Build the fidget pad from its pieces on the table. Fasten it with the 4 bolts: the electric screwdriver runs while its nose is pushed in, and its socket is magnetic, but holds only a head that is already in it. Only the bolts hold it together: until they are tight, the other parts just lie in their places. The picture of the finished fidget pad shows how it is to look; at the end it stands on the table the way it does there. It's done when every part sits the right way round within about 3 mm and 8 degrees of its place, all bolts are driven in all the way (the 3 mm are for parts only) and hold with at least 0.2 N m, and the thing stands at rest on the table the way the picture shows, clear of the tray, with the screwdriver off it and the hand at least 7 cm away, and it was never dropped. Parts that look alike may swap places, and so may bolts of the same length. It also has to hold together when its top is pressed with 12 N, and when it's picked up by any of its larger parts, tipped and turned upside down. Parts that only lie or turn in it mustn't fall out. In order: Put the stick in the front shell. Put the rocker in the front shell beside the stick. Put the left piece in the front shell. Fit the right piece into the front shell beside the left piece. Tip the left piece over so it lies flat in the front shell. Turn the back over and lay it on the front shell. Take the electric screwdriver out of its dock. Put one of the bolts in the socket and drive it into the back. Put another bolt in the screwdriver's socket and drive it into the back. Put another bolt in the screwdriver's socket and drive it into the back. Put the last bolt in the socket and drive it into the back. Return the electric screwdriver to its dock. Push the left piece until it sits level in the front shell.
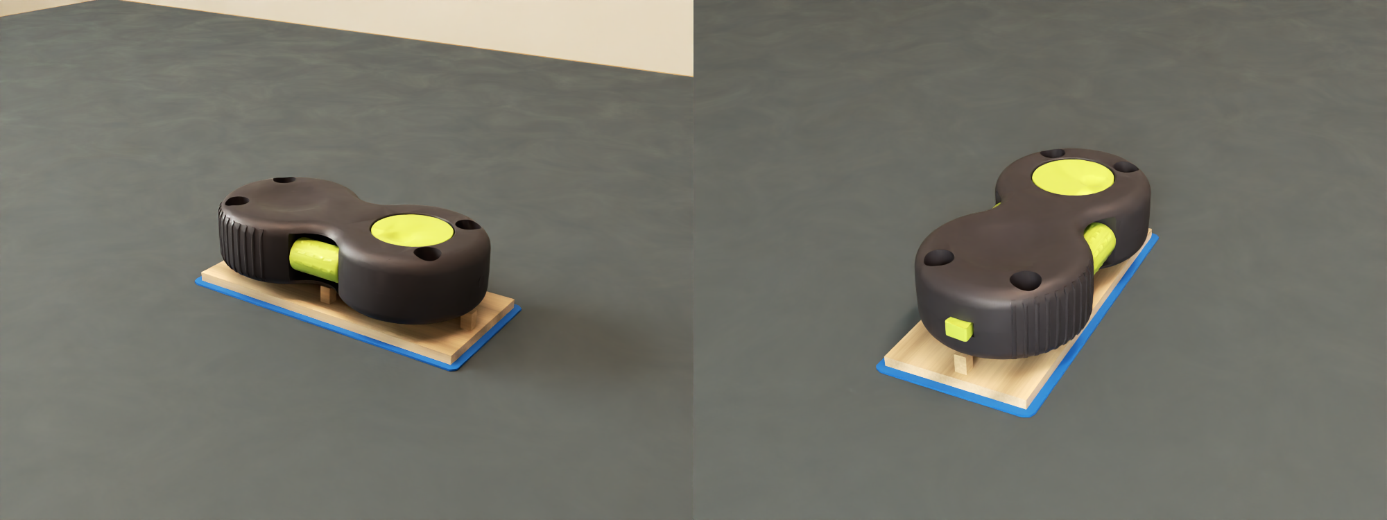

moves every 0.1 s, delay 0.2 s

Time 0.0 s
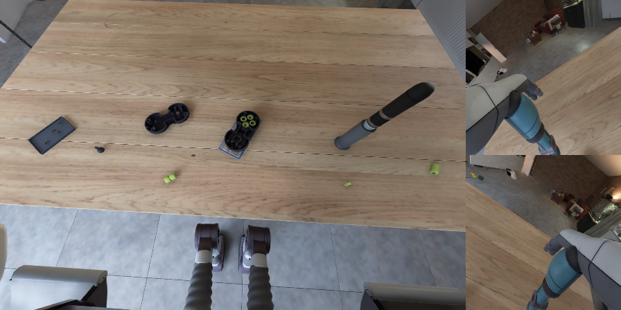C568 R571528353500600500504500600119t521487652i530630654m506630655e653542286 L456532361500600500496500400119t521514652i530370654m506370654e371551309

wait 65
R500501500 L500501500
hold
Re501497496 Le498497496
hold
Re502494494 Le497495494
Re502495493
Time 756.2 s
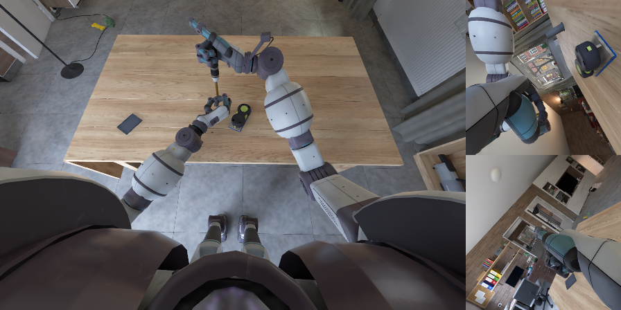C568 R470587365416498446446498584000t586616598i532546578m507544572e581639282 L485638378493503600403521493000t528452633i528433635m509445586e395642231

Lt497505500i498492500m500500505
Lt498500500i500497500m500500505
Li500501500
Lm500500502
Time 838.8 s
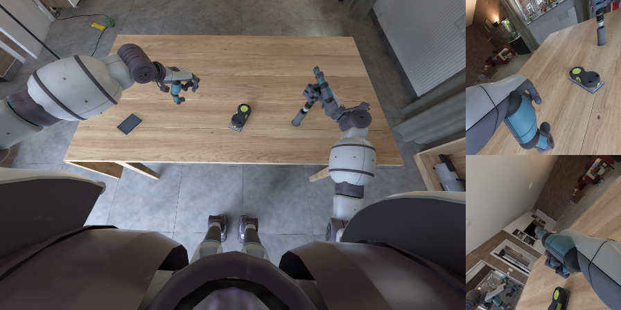C568 R571628373400499504504498600000t585617598i532545578m507543571e599646235 L451641380500600500439500421030t524477635i524406636m508446593e350577283

R500504501500500500500 L500500500
R500505501
R500499500500500499500
hold
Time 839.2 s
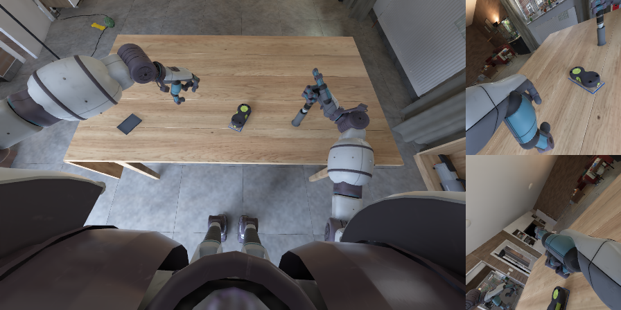C568 R571630373400498504504498600000t585617598i532545578m507543571e598647235 L451641380500600500439500421030t524477635i524406636m508446593e350577283

hold
hold
R500499500500500500500
hold
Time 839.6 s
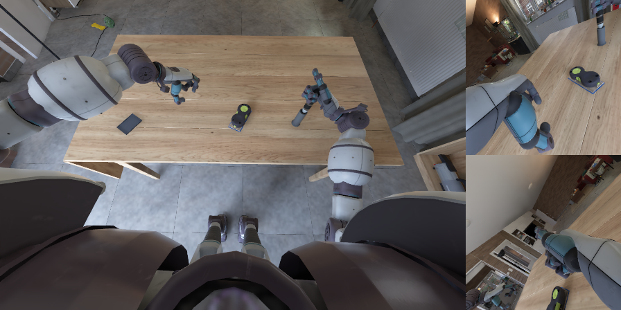C568 R571630373400498504504498600000t585617598i532545578m507543571e598647235 L451641380500600500439500421030t524477635i524406636m508446593e350577283

hold
hold
hold
hold
R499499500
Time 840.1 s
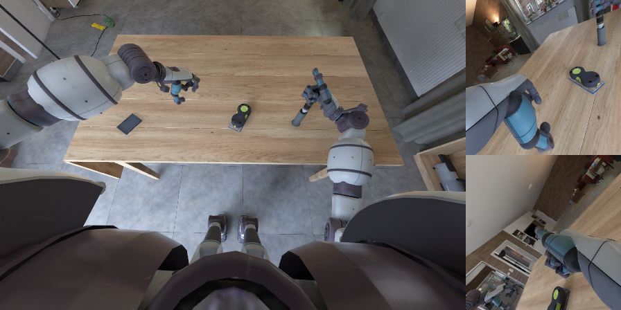C568 R571629373400497504504499600000t585617598i532545578m507543571e598647235 L451641380500600500439500421030t524477635i524406636m508446593e350577283

R499497500
R498497500500500498500
R497498499500500495500
R497500499500500494500
R497501499499500494500
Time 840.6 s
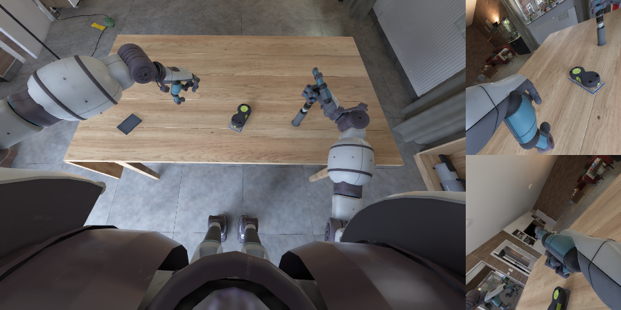C568 R570629373400499504504499600000t585617598i532545578m507543571e598647235 L451641380500600500439500421030t524477635i524406636m508446593e350577283

R498501499499500495500
hold
hold
hold
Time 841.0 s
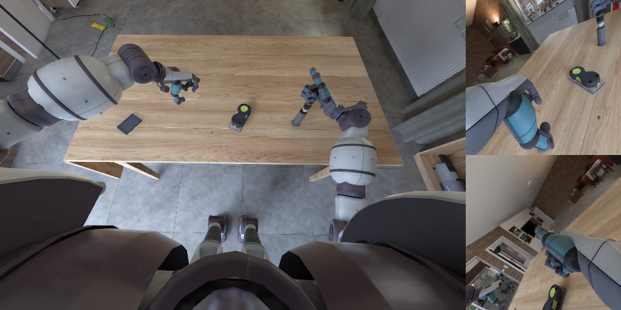C568 R569630373400505504504499600000t585617598i532545578m507543571e601646234 L451641380500600500439500421030t524477635i524406636m508446593e350577283

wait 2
R500501500
R500502500
R500504500501500498500
R501505500
R501505500
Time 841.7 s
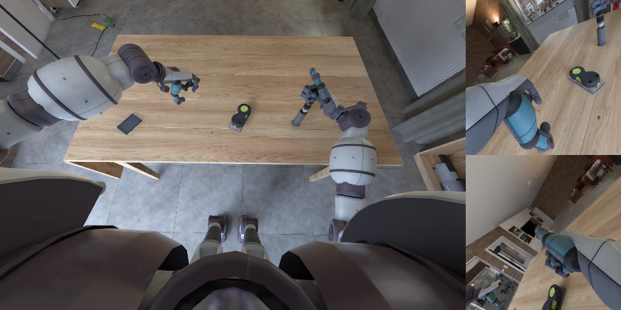C568 R569630373400505504504499600000t585617598i532545578m507543571e601646234 L451641380500600500439500421030t524477635i524406636m508446593e350577283

R500499500
hold
R501499500
hold
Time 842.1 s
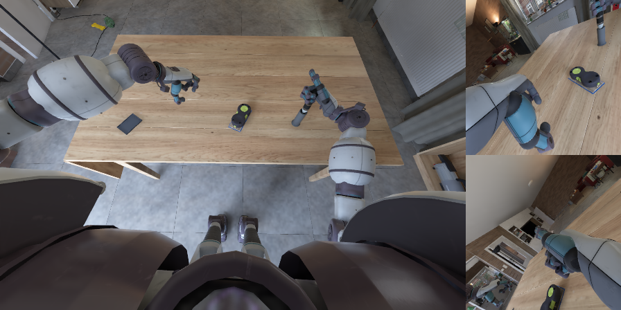C568 R569631373400506504504498600000t585617598i532545578m507543572e601646234 L451641380500600500439500421030t524477635i524406636m508446593e350577283

hold
hold
hold
hold
hold
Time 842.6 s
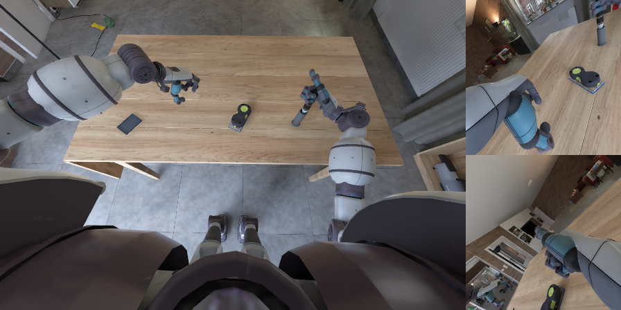C568 R569631373400506504504498600000t585617598i532545578m507543572e601646234 L451641380500600500439500421030t524477635i524406636m508446593e350577283

hold
R501500500
hold
R499501500
R497501500
R496500500
hold
R501498500500500501500
R504497500500500503500
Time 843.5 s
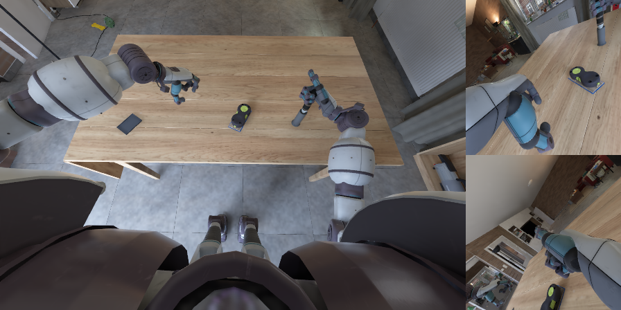C568 R568632373400506504504498600000t585617598i532545578m507543571e600646234 L451641380500600500439500421030t524477635i524406636m508446593e350577283

R506497500500500505500
R506497500500500505500
R505498500500500503500
R503499500
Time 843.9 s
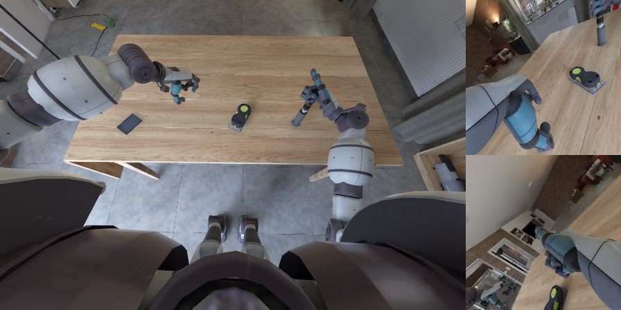C568 R570630373400499504504499600000t585617598i532545578m507543571e599647234 L451641380500600500439500421030t524477635i524406636m508446593e350577283

R502500499
hold
R501500500
hold
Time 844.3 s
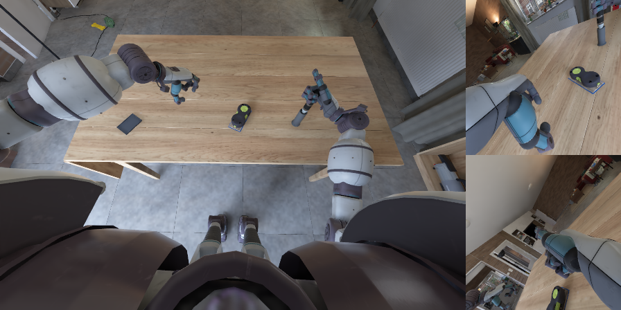C568 R571630373400498504504499600000t585617598i532545578m507543571e598647235 L451641380500600500439500421030t524477635i524406636m508446593e350577283

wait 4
R500501500
R500503500
R500505500
R500506500
R501505500
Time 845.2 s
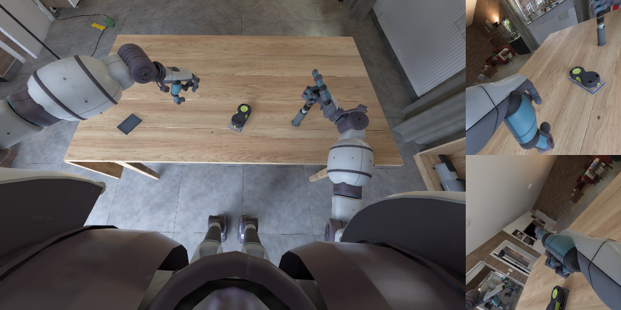C568 R571631373400498504504499600000t585617598i532545578m507543571e598647234 L451641380500600500439500421030t524477635i524406636m508446593e350577283

hold
R500500500
R501500500
hold
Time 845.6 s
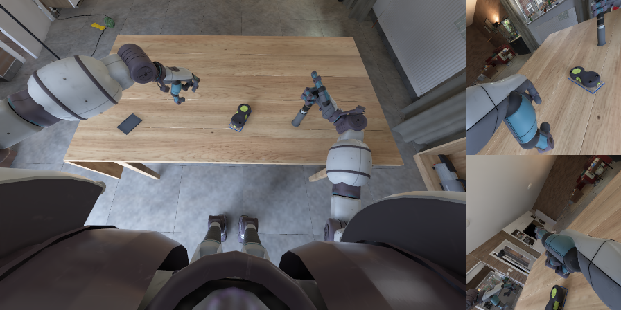C568 R571632373400498504504499600000t585617598i532545578m507543572e598647235 L451641380500600500439500421030t524477635i524406636m508446593e350577283

hold
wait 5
R501500501500500500500i500501496m500503495
R501501501501500500500i500502505m500503506
Ri500515531m500513536
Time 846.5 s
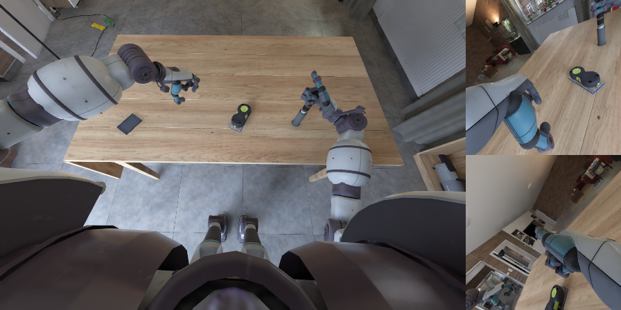C568 R571632373400498504504499600000t585617598i532545578m507543572e598647234 L451641380500600500439500421030t524477635i524406636m508446593e350577283

R501501500i501541545m500543560
Ri501552542m500554553
Ri502539520m500543528
Rt499501500i501519506m500521508
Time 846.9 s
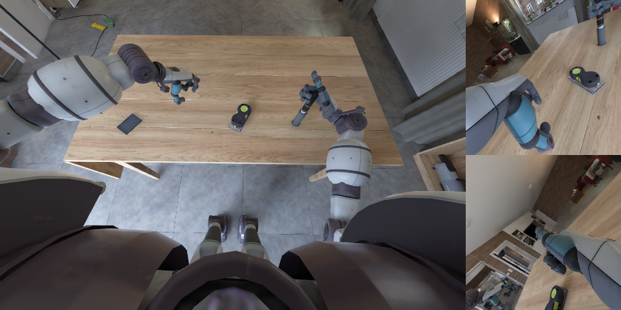C568 R571632373400498504504498600000t584617598i531560608m507555609e598647235 L451641380500600500439500421030t524477635i524406636m508446593e350577283

Ri500506501m500512502
hold
hold
hold
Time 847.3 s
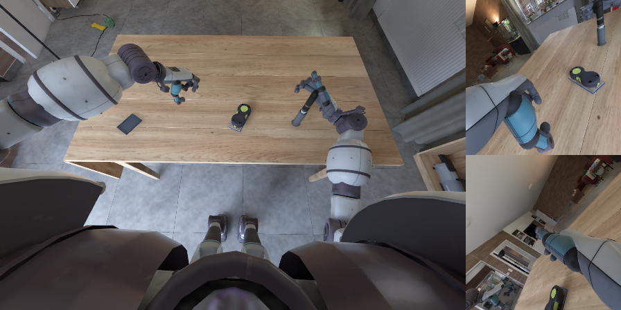C568 R571632373400498504504498600000t584618598i533600629m507600637e598647235 L451641380500600500439500421030t524477635i524406636m508446593e350577283

Rt498501500
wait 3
R501500500
R502500499
R505499498
R508498496
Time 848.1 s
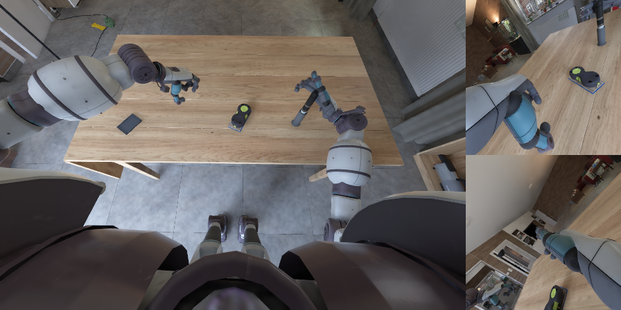C568 R571632373400498504504498600000t583618598i533600630m507605637e598647235 L451641380500600500439500421030t524477635i524406636m508446593e350577283

R511494496
R510488496t501500500
R507479498t501499500
R502469500
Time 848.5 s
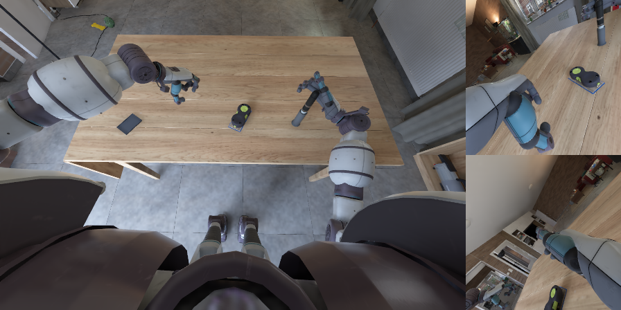C568 R574631371400498504504498600000t582618598i533600630m507605637e599647234 L451641380500600500439500421030t524477635i524406636m508446593e350577283

R500463502
R499463501
R500470500
R500478499
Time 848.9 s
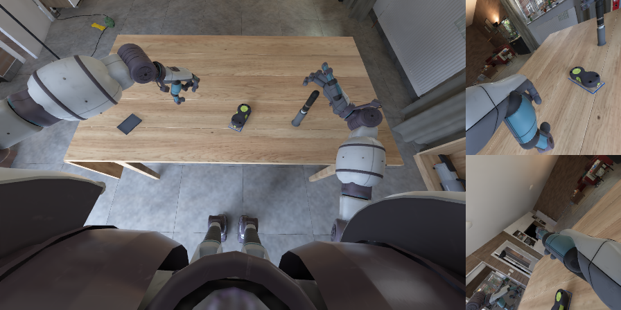C568 R576620371400498504504498600000t583618598i533600630m507605637e603645234 L451641380500600500439500421030t524477635i524406636m508446593e350577283

R500487499
hold
hold
R500500501
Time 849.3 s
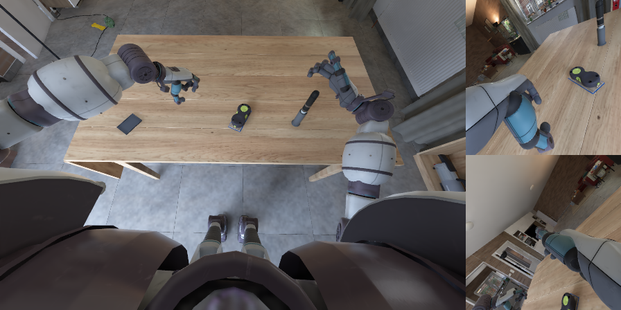C568 R576610371400498504504498600000t583618598i533600630m507605637e607643235 L451641380500600500439500421030t524477635i524406636m508446593e350577283

hold
hold
hold
hold
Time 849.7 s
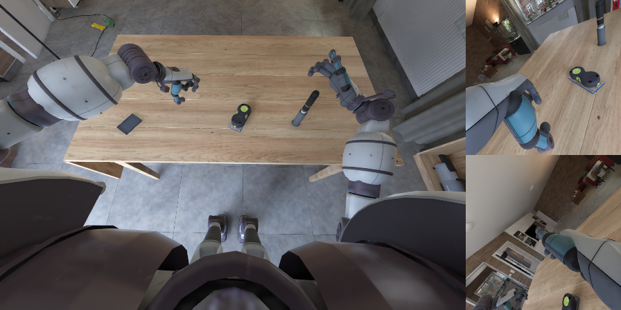C568 R576610371400498504504498600000t583618598i533600630m507605637e607643235 L451641380500600500439500421030t524477635i524406636m508446593e350577283

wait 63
L502501500501499501500
L506503501502498503500
L511505504504496505500
L517506508506493507500
L523508510508491510500
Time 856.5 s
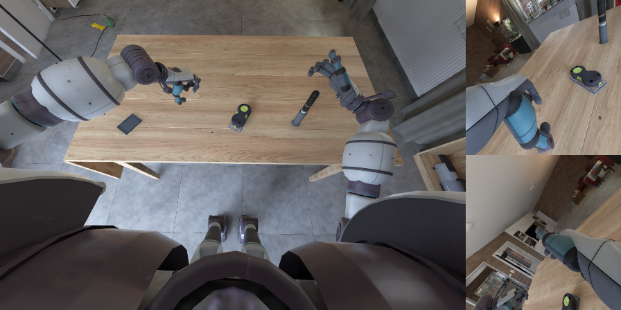C568 R576610371400498504504498600000t583618598i533600630m507605637e607643235 L452642380498600502441500420030t524477635i524406636m508446593e351578283

L527510511510490512500
L527510512511490513500
L527510512511489513500
L527509512511489513500
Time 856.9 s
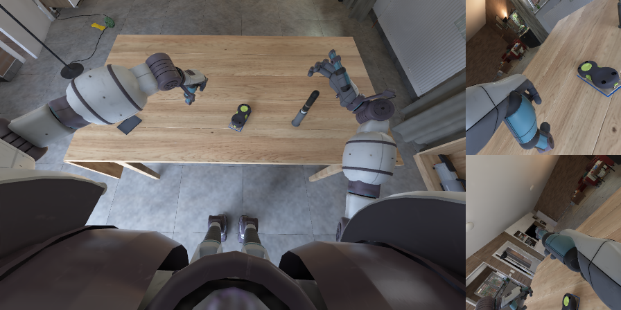C568 R576610371400498504504498600000t583618598i533600630m507605637e607643235 L462646385481597513453502412030t524477635i524406636m508446593e363591292

L528510512511489513500
L528510514511489513500e546525524
L528511513511490513500
L527510514511490513500
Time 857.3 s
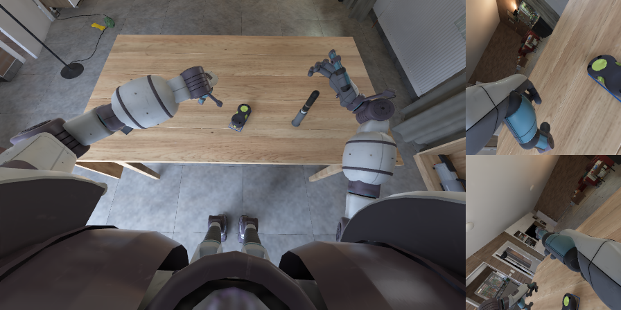C568 R576610371400498504504498600000t583618598i533600630m507605637e607643235 L470649390465591521464507407030t524477635i524406636m508446593e375601299

L527511514511489513500
L528511515511489513500
L528511514511489513500
L527513513511490513500e553511518
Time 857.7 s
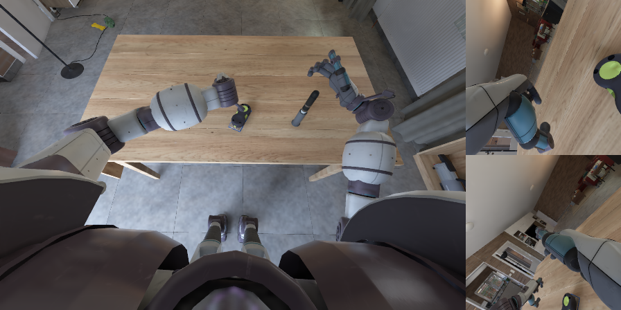C568 R576610372400498504504498600000t583618598i533600630m507605637e607643235 L480653397446580526477516404030t524477635i524406636m508446593e395610308

L524513512510491512500
L519513511508493510500
L513514508506495507500
L507518505503497504500
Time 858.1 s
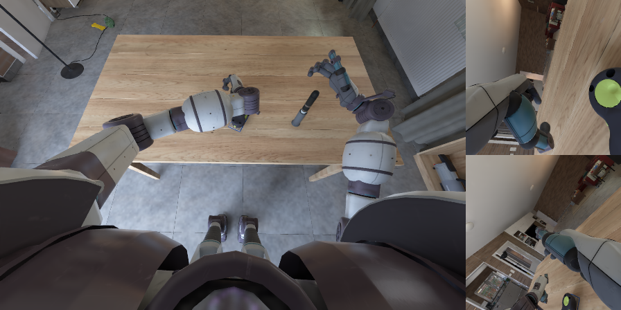C568 R576610371400498504504498600000t583618598i533600630m507605637e606643235 L489658402430566527487526404030t524477635i524406636m508446593e416615315

L503520502
L502518501501500501500
L501516500
L501512500
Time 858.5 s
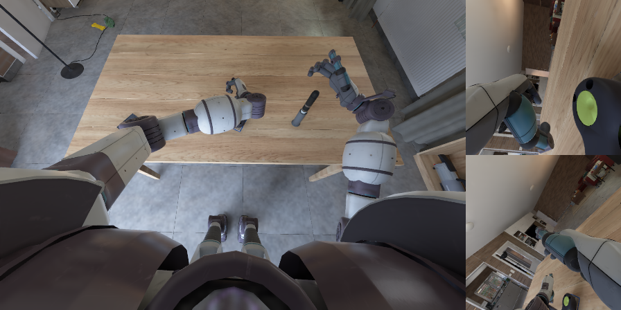C568 R576610371400498504504498600000t583618598i533600630m507605637e607643235 L492665404426562527490529405030t524477635i524406636m508446593e427617316

L500507500e500500501
L501503500
hold
hold
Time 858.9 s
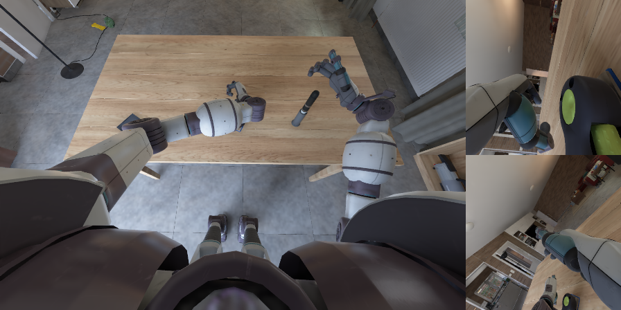C568 R576610371400498504504498600000t583618598i533600630m507605637e607643235 L492669404425561527489530405030t524477635i524406636m508446593e428619315

hold
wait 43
L500497500
L500493499
L499486500
